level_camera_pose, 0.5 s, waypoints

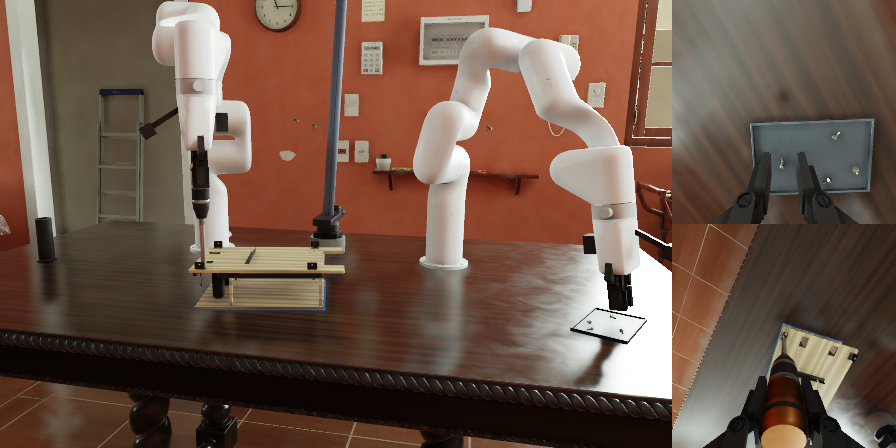R -264 114 1073, 0 100 -1, -31 1 95, 34. L 542 333 1006, 12 99 -12, -68 0 -73, 26. Camera 386, 0 19 98, 100 -1 0
R434528518500600499469501595034 L636583501512599488432500427026

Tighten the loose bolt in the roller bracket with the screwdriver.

R434528518500600499469501595024
